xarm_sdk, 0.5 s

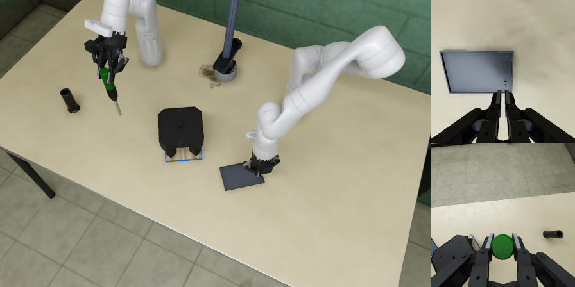R 449 -212 1107, 53 -5 -85, -12 -99 -1, 31. L 411 320 827, 0 -1 -100, -62 79 0, 6. Camera 1017 433 1987, -47 -22 -85, -43 90 1
right.set_servo_cartesian([448.8, -211.5, 1107.3, -179.2, -32.2, -7.1])
right.set_gripper_position(304)
left.set_servo_cartesian([410.8, 319.9, 827.1, -179.9, -0.4, -141.9])
left.set_gripper_position(58)

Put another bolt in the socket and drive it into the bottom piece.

right.set_servo_cartesian([448.7, -211.5, 1108.1, -179.2, -32.2, -7.1])
right.set_gripper_position(0)
left.set_servo_cartesian([411.1, 328.4, 801.9, -179.9, -0.1, -142.0])
left.set_gripper_position(79)
